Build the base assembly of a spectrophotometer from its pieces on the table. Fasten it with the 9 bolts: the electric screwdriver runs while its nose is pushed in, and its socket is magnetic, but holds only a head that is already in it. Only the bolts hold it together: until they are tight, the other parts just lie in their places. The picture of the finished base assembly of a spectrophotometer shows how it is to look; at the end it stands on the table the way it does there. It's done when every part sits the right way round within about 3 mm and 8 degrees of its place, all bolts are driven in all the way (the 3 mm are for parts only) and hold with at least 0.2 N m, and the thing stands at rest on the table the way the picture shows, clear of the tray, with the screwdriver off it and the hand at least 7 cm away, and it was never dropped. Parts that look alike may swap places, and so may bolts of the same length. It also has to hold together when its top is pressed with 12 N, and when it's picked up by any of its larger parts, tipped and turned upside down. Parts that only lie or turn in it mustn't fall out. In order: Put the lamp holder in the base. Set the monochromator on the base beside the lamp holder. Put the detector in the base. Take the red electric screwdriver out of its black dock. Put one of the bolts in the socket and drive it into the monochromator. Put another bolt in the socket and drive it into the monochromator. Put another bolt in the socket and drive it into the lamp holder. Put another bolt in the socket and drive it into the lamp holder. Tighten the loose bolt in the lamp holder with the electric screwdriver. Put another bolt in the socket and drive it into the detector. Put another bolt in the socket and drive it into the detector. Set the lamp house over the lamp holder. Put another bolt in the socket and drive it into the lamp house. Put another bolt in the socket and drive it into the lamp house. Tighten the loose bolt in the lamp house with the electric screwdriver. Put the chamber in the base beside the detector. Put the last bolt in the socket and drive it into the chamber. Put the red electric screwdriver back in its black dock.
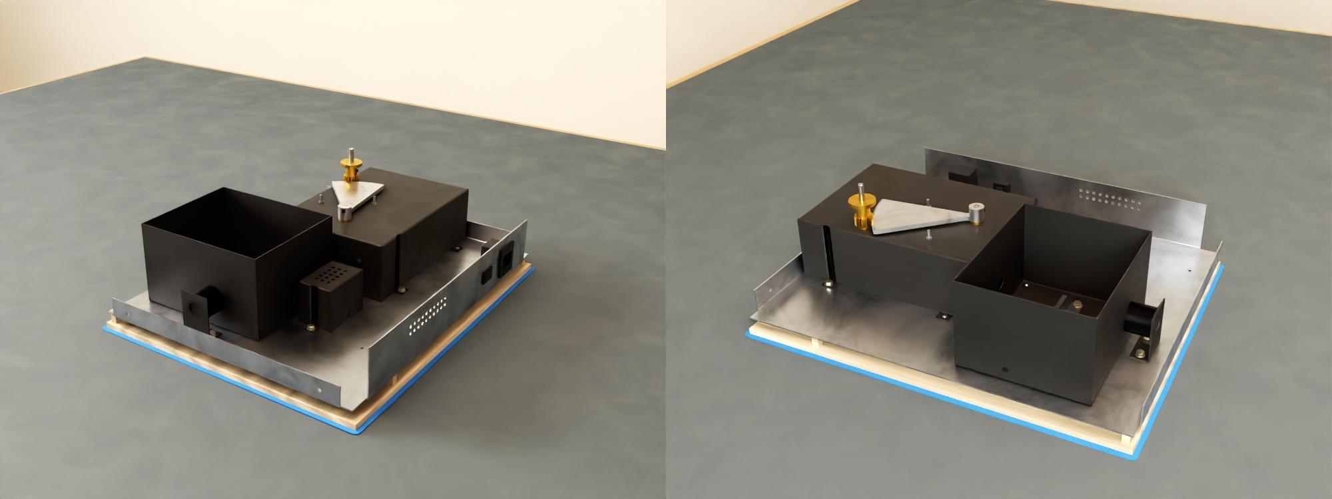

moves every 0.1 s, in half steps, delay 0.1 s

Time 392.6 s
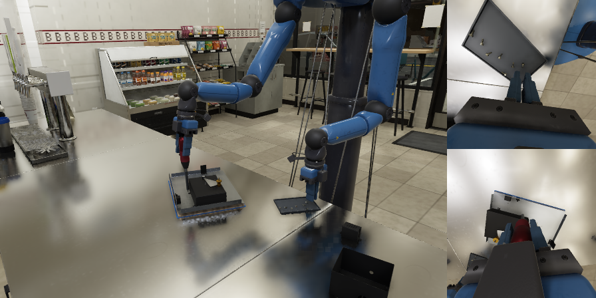C521 R457603510486598487435501576036e527550569 L576643490501600500577500564009e645570527

hold
hold
hold
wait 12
R503500500
R504502502
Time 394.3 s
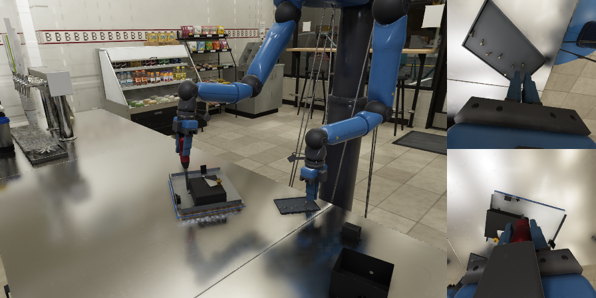C521 R457603510486598487435501576036e527550569 L576643490501600500577500564009e645570527

R504502502
R504500502
R504500502
R503500500
R500502500
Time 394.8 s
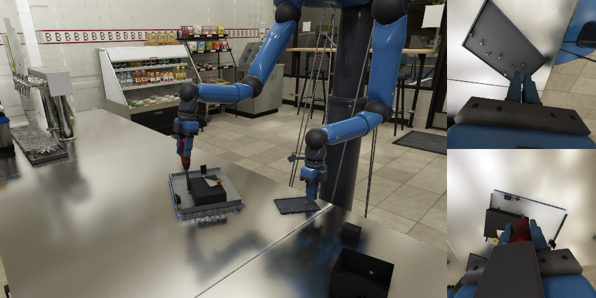C521 R458604511486598487435501576036e527551570 L576643490501600500577500564009e645570527

R500504500
R501504502
R501504502
hold
hold
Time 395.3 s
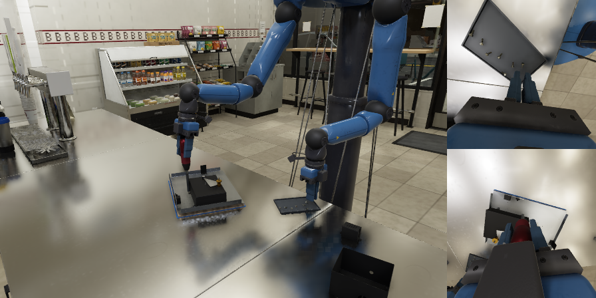C521 R458605511485598487435501576036e527550570 L576643490500600500577500564009e645570527

L498500501
hold
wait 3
R501502502
R501498502
R501496502
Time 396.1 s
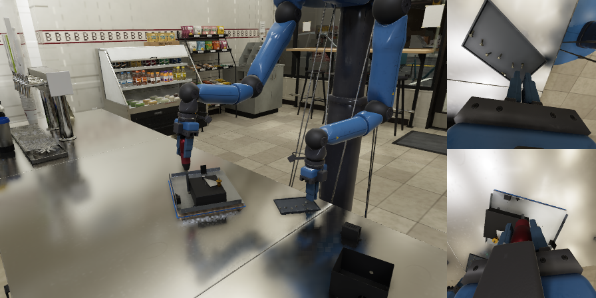C521 R458604511486598487435501576036e527551570 L576643490500600500577500564009e645570527

R500494500
hold
hold
R503494500
hold
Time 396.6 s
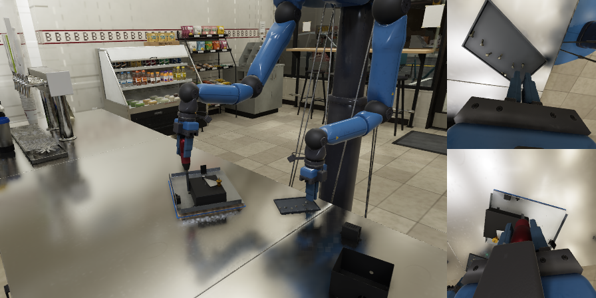C521 R458604511486598487435501576036e527551570 L575643490501600500577500564009e645570527

hold
hold
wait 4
R501500502
R501502502
R501504502
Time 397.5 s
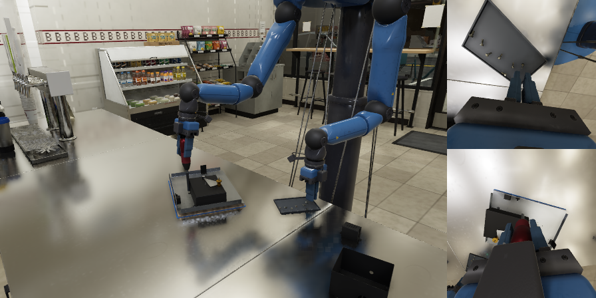C521 R458604511486598487435501576036e527551570 L576643490501600500577500564009e645570527

R500504500
hold
hold
hold
hold
hold
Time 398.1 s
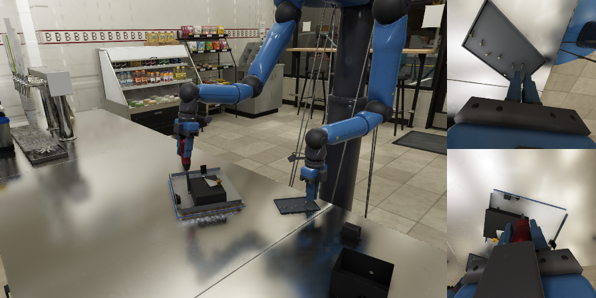C521 R458605511486598487435501576036e527550570 L576643490500600500577500564009e645570527

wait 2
R500502500
R500498500
R500496500
R500494500
R500492500
hold
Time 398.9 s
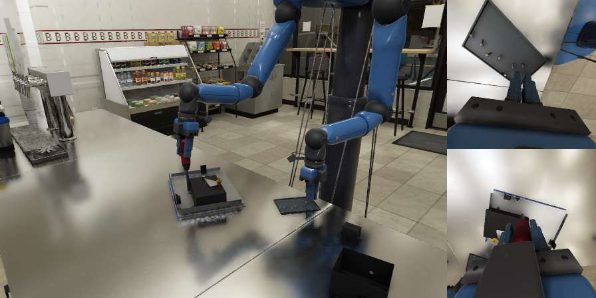C521 R458604511486598487435501576036e527551570 L575643490501600500577500564009e645570527

hold
hold
hold
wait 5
R501500502
R501502502
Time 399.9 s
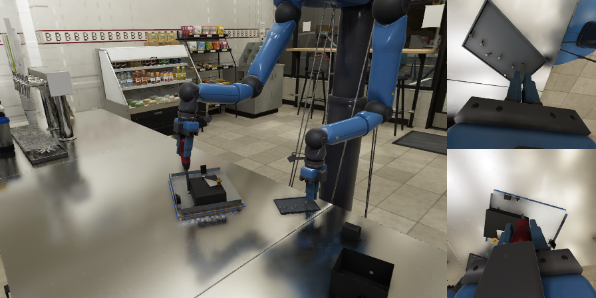C521 R458604511486598487435501576036e527551570 L576643490501600500577500564009e645570527

R501504502
R502502499
hold
hold
R500504500
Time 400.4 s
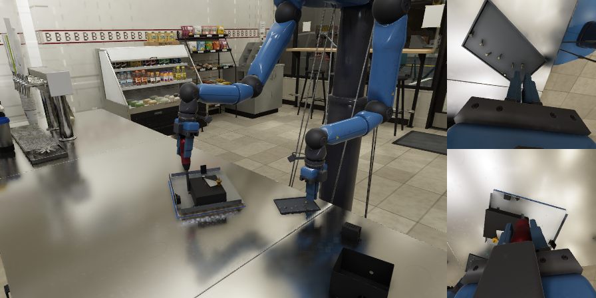C521 R458604511485598487435500576036e527550570 L576643490500600500577500564009e645570527

hold
hold
R501502502
hold
R500500500
R500496500
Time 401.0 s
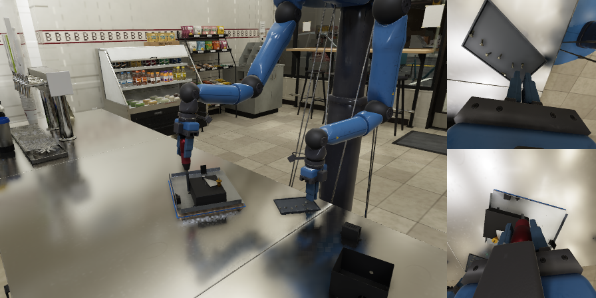C521 R458605511485598487435500576036e527551570 L576643490500600500577500564009e645570527

R500494500
R500492500
hold
hold
hold
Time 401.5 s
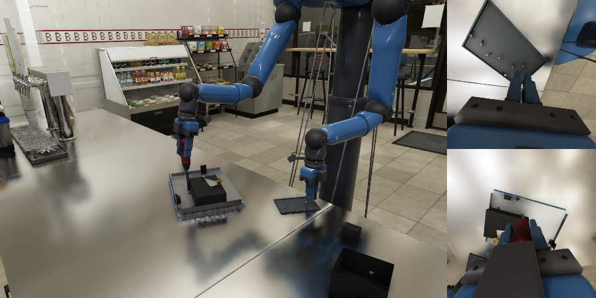C521 R458604511486598487435501576036e527551570 L575643490501600500577500564009e645570527

hold
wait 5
R500498500
R502502499
R503504500
R501504502
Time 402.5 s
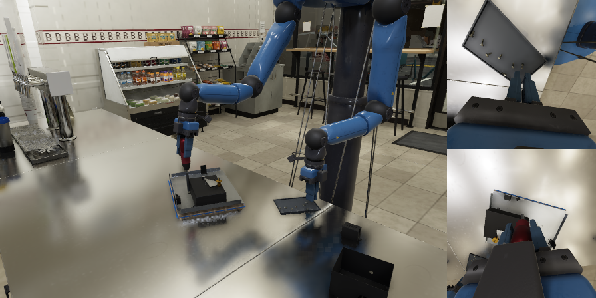C521 R458605511486598487435501576036e527551570 L576643490501600500577500564009e645570527

hold
hold
hold
hold
hold
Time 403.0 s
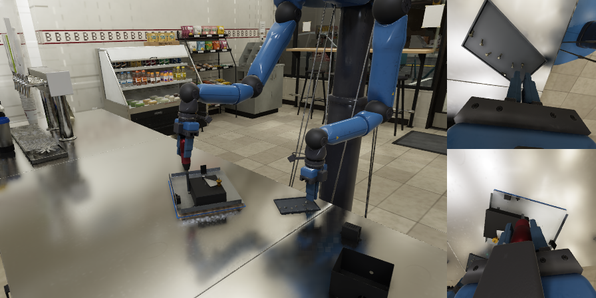C521 R458605511486598487435501576036e527551570 L576643490500600500577500564009e645570527

hold
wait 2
R500498500
R500496500
R500492500
hold
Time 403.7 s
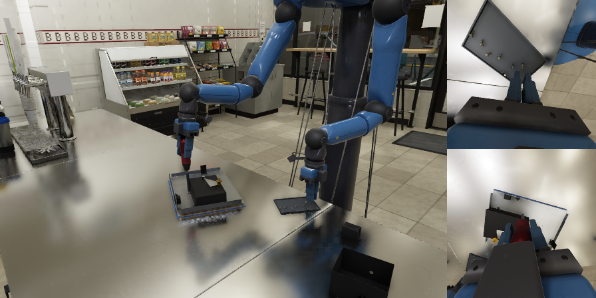C521 R458605511486598487435501576036e527551570 L575643490501600500577500564009e645570527

R500494500
hold
hold
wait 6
R502498499
R502500499
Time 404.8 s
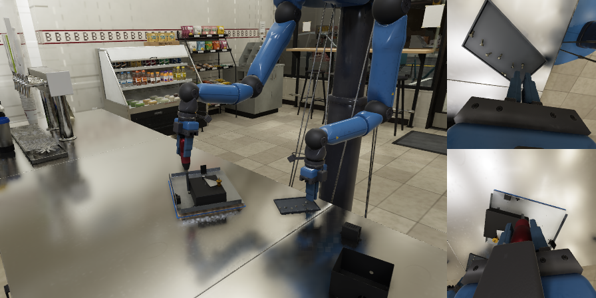C521 R458604511486598487435501576036e527550570 L576643490501600500577500564009e645570527

R501502502
R501504502
hold
hold
hold
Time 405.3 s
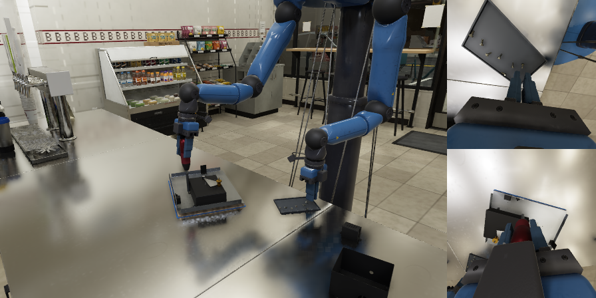C521 R458604511486598487435501576036e527550570 L576643490500600500577500564009e645570527

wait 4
R501500502
R500498500
R500494500
R500492500
hold
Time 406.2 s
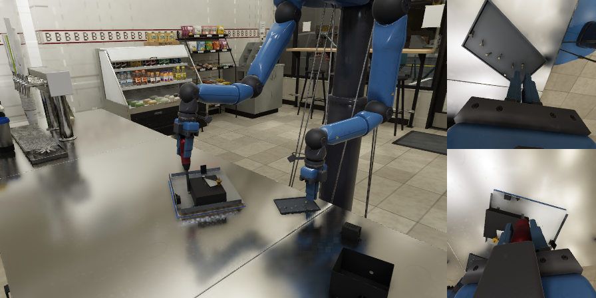C521 R458604511486598487435501576036e527551570 L575643490501600500577500564009e645570527

hold
hold
hold
hold
hold
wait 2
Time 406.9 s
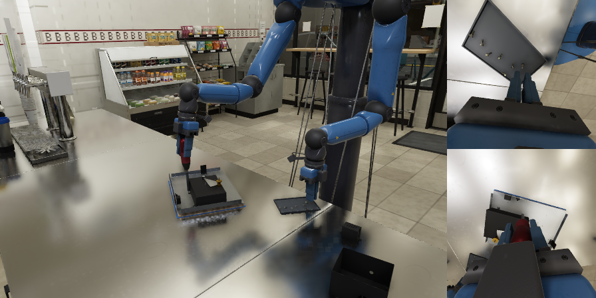C521 R458604511486598487435501576036e527550570 L576643490501600500577500564009e645570527

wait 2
R501498502
R501500502
R501504502
R503504500
R503502500
hold
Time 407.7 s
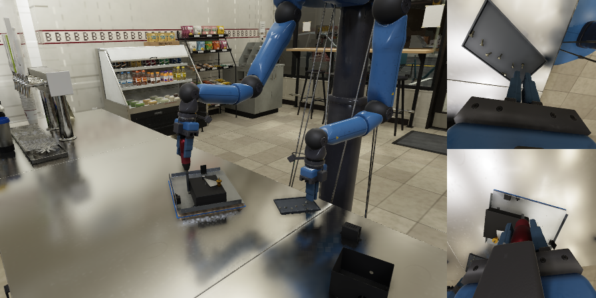C521 R458604511485598487435500576036e527551570 L576643490500600500577500564009e645570527

hold
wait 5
R500498500
R500496500
R500494500
R500490500
